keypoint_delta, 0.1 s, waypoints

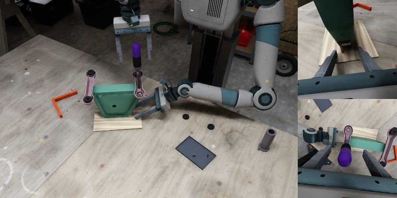R -51 637 889, 6 100 -4, -100 5 -8, 100. L -54 954 894, -85 53 -5, -6 0 100, 66. Base. Camera 976, 0 70 72, 100 0 0

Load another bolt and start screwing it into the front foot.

R501501500497501498497498498 L500522500510515500511515500 B500500500
